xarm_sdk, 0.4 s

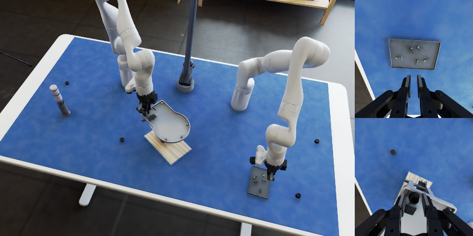R 380 -106 216, 0 0 -100, -98 18 0, 34. L 510 507 101, 0 14 -99, -100 0 0, 14. Camera 1166 220 1309, -57 -13 -81, -24 97 2
right.set_servo_cartesian([380.1, -106.0, 215.8, 180.0, 0.3, -100.2])
right.set_gripper_position(338)
left.set_servo_cartesian([510.4, 506.9, 101.0, -179.8, 8.2, -90.2])
left.set_gripper_position(138)

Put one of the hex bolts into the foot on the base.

right.set_servo_cartesian([387.3, -114.1, 238.2, 179.8, 0.3, -100.1])
left.set_servo_cartesian([513.6, 504.0, 94.1, -180.2, 7.5, -101.6])
